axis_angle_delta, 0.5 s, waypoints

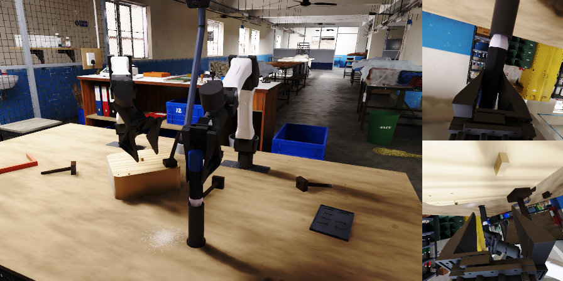R 395 62 884, 16 69 -70, -95 31 8, 74. L 583 333 932, 90 6 -43, -7 100 0, 34. Camera 1135 604 1220, -88 -37 -30, -39 92 2

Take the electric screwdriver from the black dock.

right position: -0.1 -0.4 -0.6; rotation: -0.63 -0.15 -0.76 11.6; gripper: 0.0
left position: 0.0 0.0 3.3; rotation: -0.11 0.99 0.02 1.4; gripper: 2.4
